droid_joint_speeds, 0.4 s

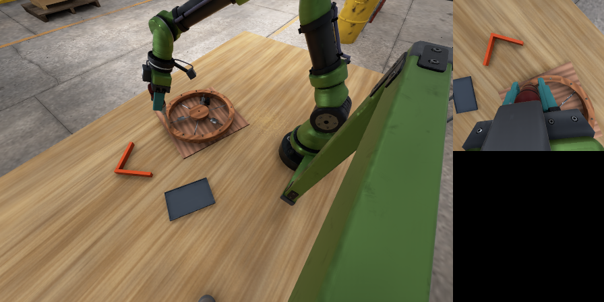R joints -5 29 22 89 -10 51 -51, 478 240 167, 23 34 -91, 85 -53 1, 39. Camera 23 444 534, 34 -44 -83, -79 -61 0

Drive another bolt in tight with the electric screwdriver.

[0.00, 0.00, 0.00, 0.00, 0.00, 0.00, 0.00, 0.69]
